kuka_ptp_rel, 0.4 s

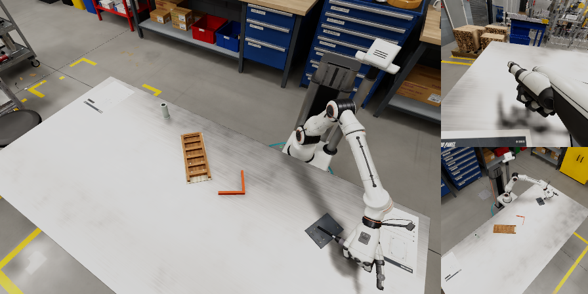R joints -40 18 92 -47 38 80, 653 437 772, 16 43 -89, 96 -29 4, 0, tips 92 136 113, 31 53 87, 8 50 78, -17 52 69, -40 56 88. Torso joints 179. Base. Camera 1151 50 1847, -54 -32 -78, -51 86 0

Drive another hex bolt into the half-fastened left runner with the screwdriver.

PTP_REL {A1 -0.14, A2 -0.03, A3 -0.20, A4 0.02, A5 0.31, A6 -0.15}
